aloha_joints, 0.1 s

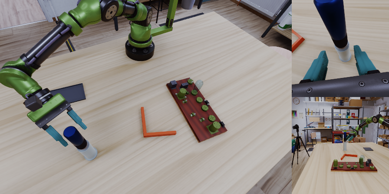R joints 54 57 -24 59 42 97 39, 382 -459 130, 71 26 -65, 34 -94 -1, 58. Camera 622 -380 588, -45 34 -83, 52 85 7
[0.950, 0.989, -0.426, 1.036, 0.732, 1.693, 0.688, 0.61]

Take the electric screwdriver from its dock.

[0.949, 0.989, -0.426, 1.037, 0.732, 1.692, 0.689, 0.61]
